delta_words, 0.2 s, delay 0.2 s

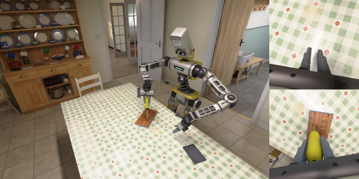R 76 703 1076, 0 100 -1, -99 0 12, 32. L 282 863 874, -48 85 22, 73 25 63, 15. Base. Camera 936, -2 47 88, 100 5 0

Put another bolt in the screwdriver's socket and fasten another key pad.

R up 1 tipaway 0 close 32 L right 42 down 2 near 93 tipnear 17 cw 4 tipright 15 B500500500
